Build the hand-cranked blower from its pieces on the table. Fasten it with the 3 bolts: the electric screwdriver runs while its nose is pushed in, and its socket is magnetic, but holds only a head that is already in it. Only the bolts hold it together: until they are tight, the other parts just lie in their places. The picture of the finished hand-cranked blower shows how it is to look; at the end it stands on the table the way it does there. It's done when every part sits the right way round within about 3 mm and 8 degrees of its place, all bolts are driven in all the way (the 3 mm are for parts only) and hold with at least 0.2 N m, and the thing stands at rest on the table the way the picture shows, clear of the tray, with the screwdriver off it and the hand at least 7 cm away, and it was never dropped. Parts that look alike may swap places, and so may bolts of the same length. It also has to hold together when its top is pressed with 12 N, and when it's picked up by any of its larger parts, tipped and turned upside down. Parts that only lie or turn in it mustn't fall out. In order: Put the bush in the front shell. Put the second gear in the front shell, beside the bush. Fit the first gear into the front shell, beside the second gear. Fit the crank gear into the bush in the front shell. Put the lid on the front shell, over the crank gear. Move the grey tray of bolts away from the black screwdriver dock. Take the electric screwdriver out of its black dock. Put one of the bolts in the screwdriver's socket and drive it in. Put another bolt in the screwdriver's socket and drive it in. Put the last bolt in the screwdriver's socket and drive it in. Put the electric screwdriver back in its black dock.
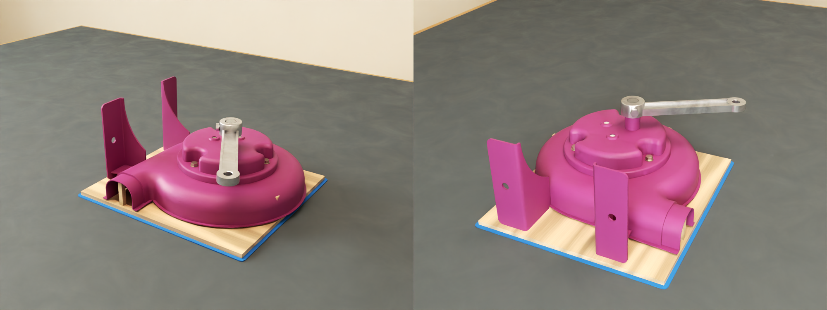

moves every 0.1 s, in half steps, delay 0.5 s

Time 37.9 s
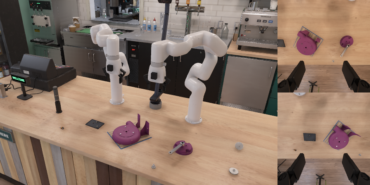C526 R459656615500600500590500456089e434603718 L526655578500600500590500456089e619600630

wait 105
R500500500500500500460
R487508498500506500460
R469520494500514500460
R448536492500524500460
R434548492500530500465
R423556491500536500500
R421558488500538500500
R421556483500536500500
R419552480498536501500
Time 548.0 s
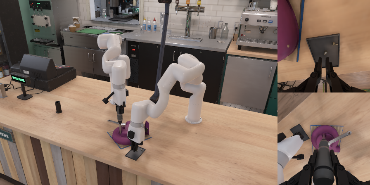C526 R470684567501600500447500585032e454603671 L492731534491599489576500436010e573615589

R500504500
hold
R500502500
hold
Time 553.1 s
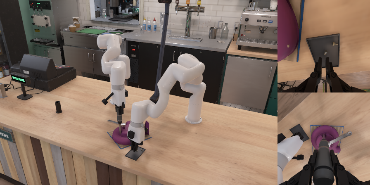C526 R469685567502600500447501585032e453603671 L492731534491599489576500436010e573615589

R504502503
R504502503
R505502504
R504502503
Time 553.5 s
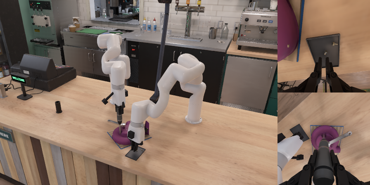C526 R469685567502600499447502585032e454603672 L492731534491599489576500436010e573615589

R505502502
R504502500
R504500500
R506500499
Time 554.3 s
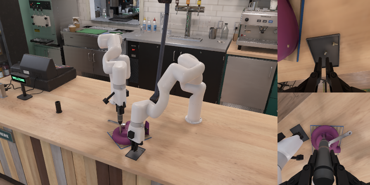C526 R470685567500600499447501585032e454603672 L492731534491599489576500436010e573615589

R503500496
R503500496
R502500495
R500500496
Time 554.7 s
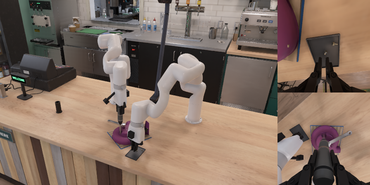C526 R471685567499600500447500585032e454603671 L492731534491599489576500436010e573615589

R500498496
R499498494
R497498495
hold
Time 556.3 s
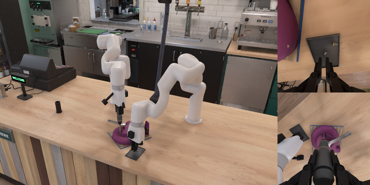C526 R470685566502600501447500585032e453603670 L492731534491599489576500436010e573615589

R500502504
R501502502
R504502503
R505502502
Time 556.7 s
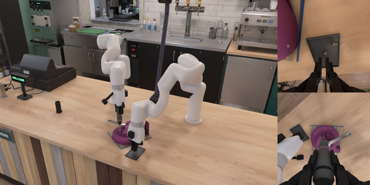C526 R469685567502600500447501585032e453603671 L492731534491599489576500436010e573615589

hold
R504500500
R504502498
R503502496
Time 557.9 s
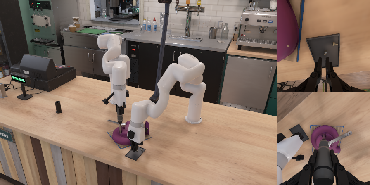C526 R470685567500600500448500585032e454603671 L492731534491599489576500436010e573615589

R500500500500508500500
R498500501
R498500501499498498500
R498500501500494500500
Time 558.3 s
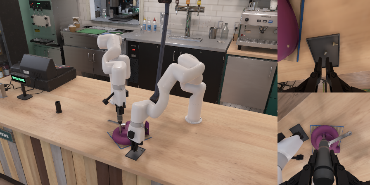C526 R470685567500600500446500584032e454603671 L492731534491599489576500436010e573615589

R501502502500494500500
R503502501500500500500
R502500499500506500500
R503502501500506500500
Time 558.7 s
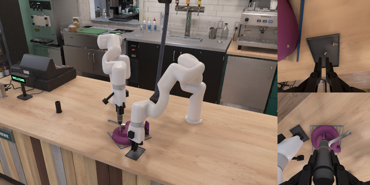C526 R470685567501600500448500585032e454603671 L492731534491599489576500436010e573615589

R503500501500502500500
R500500500500494500500
R501500497499492498500
R501500497501498497500
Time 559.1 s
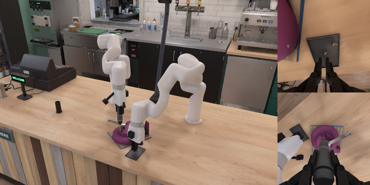C526 R470685567500600500448500585032e454603671 L492731534491599489576500436010e573615589

R499500498500504500500
R499500498499508498500
R499500498499504498500
R499500498499496498500
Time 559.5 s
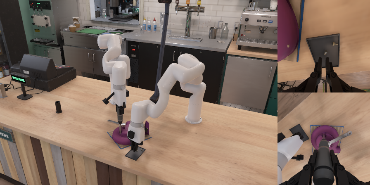C526 R470685567500600500446500584032e454603671 L492731534491599489576500436010e573615589

R500500500498492501500
R498500501
R498500501497502499500
R498500501500508500500
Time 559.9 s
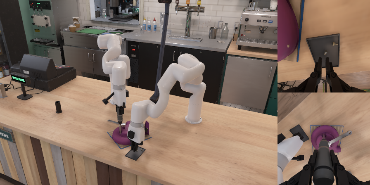C526 R470685567501600501449500586032e454603670 L492731534491599489576500436010e573615589

R498500501
R499500503500498500500
R501500502500494500500
R504502503501494502500
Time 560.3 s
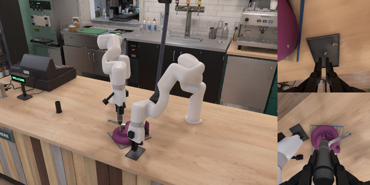C526 R470685567501600500446500584032e454603671 L492731534491599489576500436010e573615589

R504502503501500502500
R503502501500506500500
R502502499502506499500
R503500496502500499500
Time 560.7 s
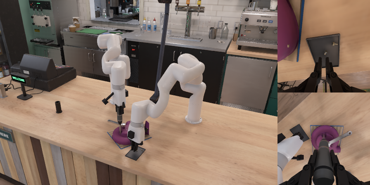C526 R470685567501600500447501585032e454603672 L492731534491599489576500436010e573615589

R504500498500494500500
R502500499499494498500
R501500497499498498500
R498500496499506498500
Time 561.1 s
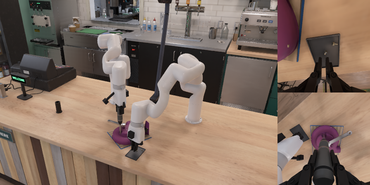C526 R470685567500600500449500586032e454603671 L492731534491599489576500436010e573615589

R498500496499508498500
R498500496499502498500
R496500497499496498500
R497500499497492499500
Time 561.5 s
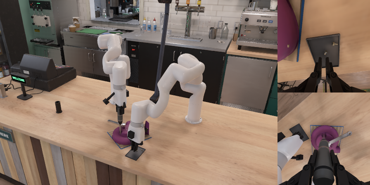C526 R470685567500600500446500584032e454603671 L492731534491599489576500436010e573615589

R498500501
R498500501498504501500
R498498501498510501500
R496500502
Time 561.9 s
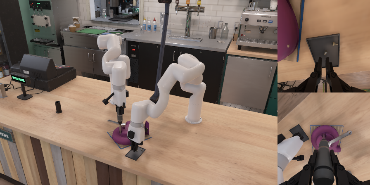C526 R470685566501600501447499585032e454603670 L492731534491599489576500436010e573615589

R497500504498496501500
R499500503498492501500
hold
R502500499501502502500
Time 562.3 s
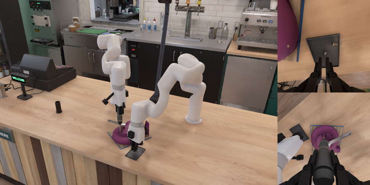C526 R470685567501600500449500586032e454603671 L492731534491599489576500436010e573615589

R503502501501506502500
R501502502501506502500
R502500504500500500500
R503502501502494499500
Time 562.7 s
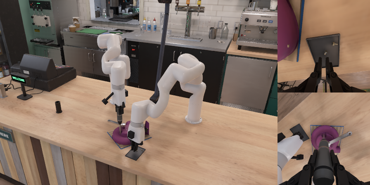C526 R470685567501600499446501584032e454603672 L492731534491599489576500436010e573615589

R504502500503492501500
R505502502501498502500
R505500502500506500500
R503500501501508497500
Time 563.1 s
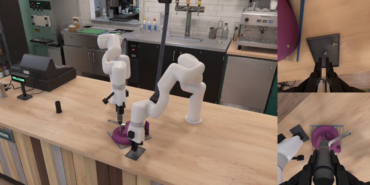C526 R470685567501600499448501586032e454603672 L492731534491599489576500436010e573615589

R501500497503502496500
R502500495501494497500
R503502496501492497500
hold
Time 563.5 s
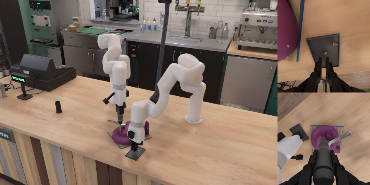C526 R471685567499600499448500585032e454603672 L492731534491599489576500436010e573615589

R502500499499504498500
R501500497499508498500
R500500496
R498500496498496496500
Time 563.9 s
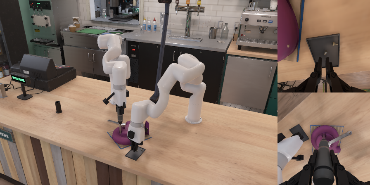C526 R471685567500600501446499584032e454603670 L492731534491599489576500436010e573615589

R496500497496492497500
R496498497
R496498497497504499500
R498498496497508499500
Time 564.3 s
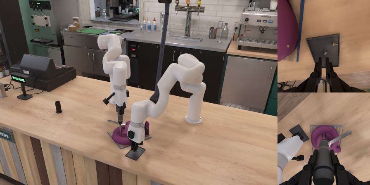C526 R471685566499600501449499586032e454603670 L492731534491599489576500436010e573615589

hold
R499498498
hold
hold
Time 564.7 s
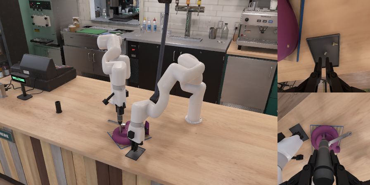C526 R470685566501600501447499585032e454603670 L492731534491599489576500436010e573615589

Re514498506
R499500498498498501500
R499504498496496502500
R499508498
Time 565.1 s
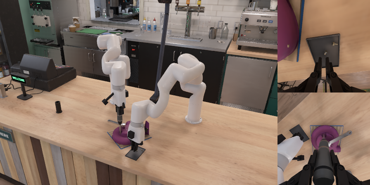C526 R470685566501600501449500586032e454603670 L492731534491599489576500436010e573615589

R499510498
R499510498
R499512498
hold
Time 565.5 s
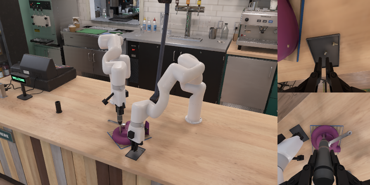C526 R470685566501600501447499585032e455603670 L492731534491599489576500436010e573615589

R498512501
R498512501
hold
R500512500
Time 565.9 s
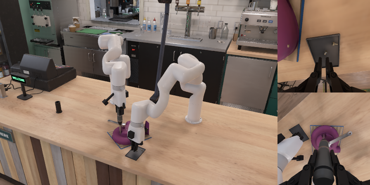C526 R470686566501600501447499585032e455604670 L492731534491599489576500436010e573615589

hold
R500514500
hold
hold
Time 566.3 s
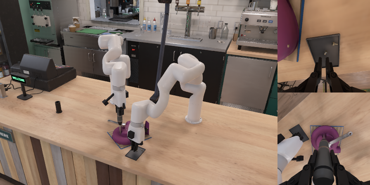C526 R470686566501600501447499585032e455603670 L492731534491599489576500436010e573615589

hold
R497514499
hold
hold
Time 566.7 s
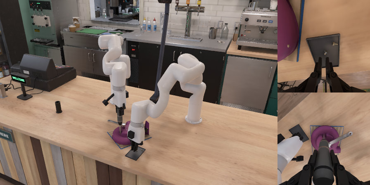C526 R470686566500600501447499585032e455604670 L492731534491599489576500436010e573615589

hold
R500514500
hold
hold
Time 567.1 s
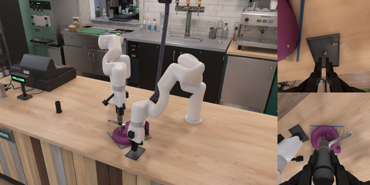C526 R470687566501600501447499585032e455604670 L492731534491599489576500436010e573615589

hold
R498514501
hold
hold
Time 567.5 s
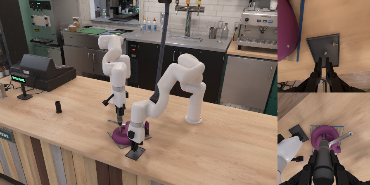C526 R470687566500600501447499585032e455604670 L492731534491599489576500436010e573615589

hold
hold
hold
hold
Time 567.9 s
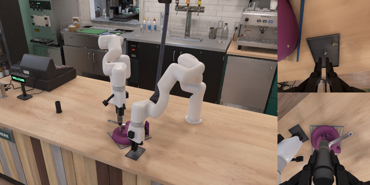C526 R470687566500600501447499585032e455604670 L492731534491599489576500436010e573615589

R500514500
hold
hold
hold
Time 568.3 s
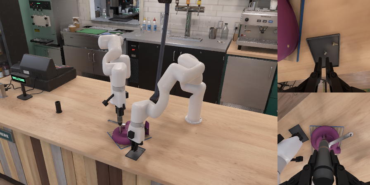C526 R470687566500600501446499584032e455604670 L492731534491599489576500436010e573615589

hold
R500514500
hold
hold
hold
R500516500
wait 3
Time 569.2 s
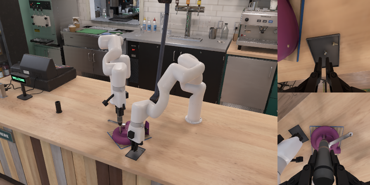C526 R470687566500600501447499585032e455604670 L492731534491599489576500436010e573615589

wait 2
R501514502
R501510502
R501504502
R500500500
R500498500
R502494499
R502486499
R499468498
R499452498499500498500
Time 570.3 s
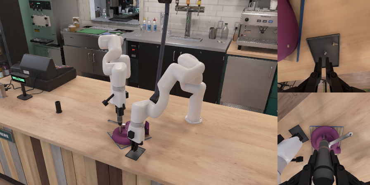C526 R470686566500600501447499585032e455603670 L492731534491599489576500436010e573615589

R499454498
R501468502
R502478499
hold
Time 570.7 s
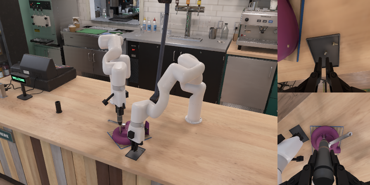C526 R470685566500600500447500585032e455603671 L492731534491599489576500436010e573615589

hold
hold
hold
hold
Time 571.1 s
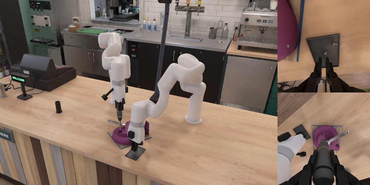C526 R470676566501600500447501585032e455603672 L492731534491599489576500436010e573615589

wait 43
L502504499500502500500
L505512497500504500500
L507516496500504500500
L504514495500504500500
L501508497
hold
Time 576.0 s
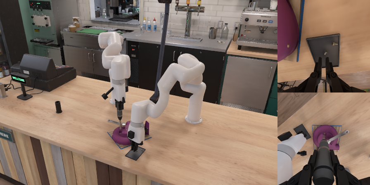C526 R470676566501600500447500585032e455603672 L492731534491599489576500435010e573616589

hold
hold
hold
hold
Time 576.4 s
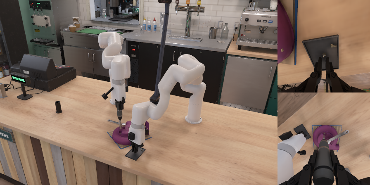C526 R470676566501600500447500585032e455603672 L493733533491599489574500433010e572617587

hold
L499502498
L497506499
L498506501
L501504502
L502504499
hold
L500500500
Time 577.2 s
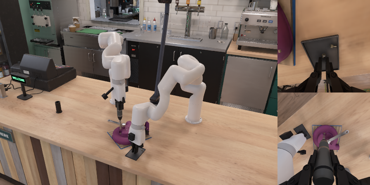C526 R470676566501600500447500585032e455603672 L493734533491599489574500433010e572617587

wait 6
L500500500500500500503
L500498500500500500503
L498498501500500500503
L498498501500500500503
L500500500500500500496
hold
hold
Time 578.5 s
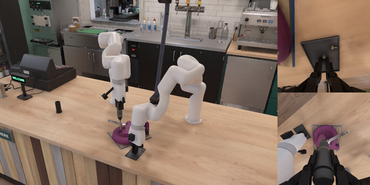C526 R470676566501600500447500585032e455603672 L493735533491599490574500433010e572617587

hold
hold
hold
hold
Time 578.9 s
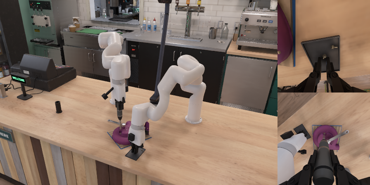C526 R470676566501600500447500585032e455603672 L493735534491599490574500433013e572617587

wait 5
L501500502
L505498504
L506500506
L505502504
hold
hold
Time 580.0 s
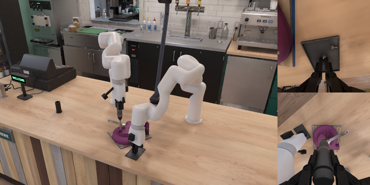C526 R470676566501600500447500585032e455603672 L493735533491599490574500433007e572617587

L500500500500500500493
hold
hold
hold
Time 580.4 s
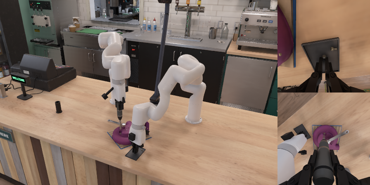C526 R470676566501600500447500585032e455603672 L494735535491599490574500433007e572616587

hold
hold
hold
hold
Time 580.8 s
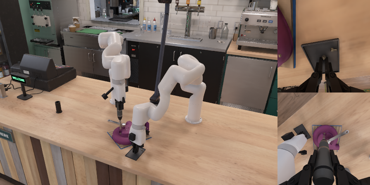C526 R470676566501600500447500585032e455603672 L494735535491599489574500433004e572616587

hold
hold
hold
hold
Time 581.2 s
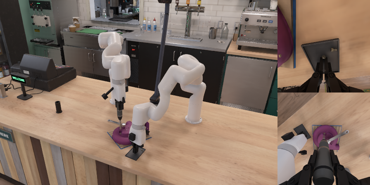C526 R470676566501600500447500585032e455603672 L494735535491599490574500433003e572616587

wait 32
R503496501 L500496500
R516480500500494500500 L500478500
R531460499500488500500 L499458498501500502500
R553434497500480500500 L498452501505496504500
R560424498500476500500 L499462507507490505500
R568416496500476500500 L501474515514482509500
R571414496500474500500 L502482517519476515500
R572414498500472500500 L507490517524474515500
R565422499500476500500 L505490518524474515500
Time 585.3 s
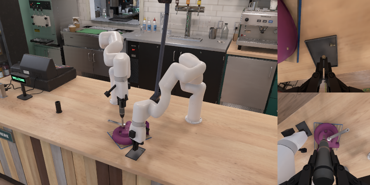C526 R476668566501600500440500580032e456603671 L494728535490599491575502434003e575614589

R547464500500484500500 L503488519524474515500
R527508499500490500500 L506490520525474514500
R508538498 L503486519526474511500
R505536497 L504486520528474510500
